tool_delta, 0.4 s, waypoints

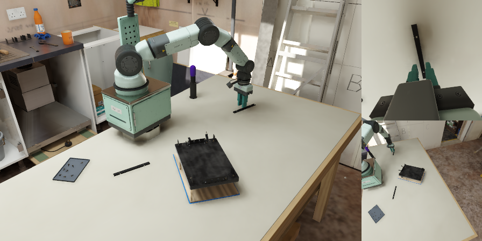R 312 802 1559, 0 100 0, 56 0 -83, 21. Camera 838, -2 50 87, 100 3 0

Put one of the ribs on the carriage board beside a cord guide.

R510500522500500501500
